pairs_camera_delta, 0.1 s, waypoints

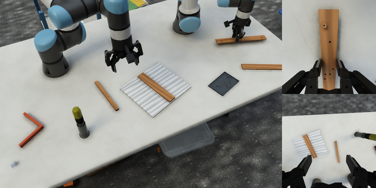R -61 -113 1038, 7 66 75, -92 33 -21, 85. L 571 -344 1582, 0 65 76, -12 -76 64, 38. Camera 1073, -1 -62 -78

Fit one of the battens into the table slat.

R: position x=+21 y=-21 z=+36 rotation rx=-4.7 ry=+7.8 rz=-1.2 grip=-34 | L: position x=-21 y=-1 z=-30 rotation rx=+2.4 ry=-2.8 rz=+0.4 grip=-10
